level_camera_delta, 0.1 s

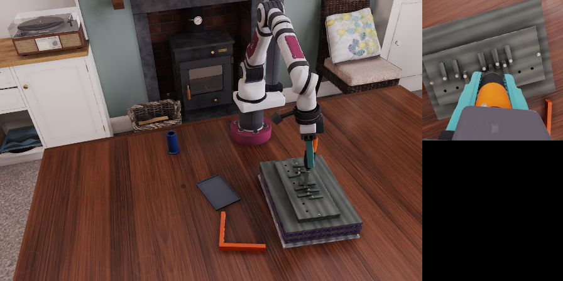R 255 640 765, 17 98 -4, -22 0 -98, 30. Camera 1604, -3 59 81, 100 5 0

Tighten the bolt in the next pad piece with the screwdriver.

R500500500500500500470
